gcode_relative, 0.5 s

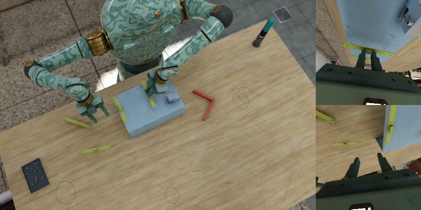R 447 -368 215, 46 15 -88, -5 99 15, 52. L 424 -116 198, 0 -50 -86, 100 -4 2, 17. Base. Camera 862 -271 1384, -29 13 -95, 43 90 0

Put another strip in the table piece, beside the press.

T2 G91 G1 X-1.9 Y-9.2 Z-16.2 A-0.7 B1.3 C2.0 S0.2
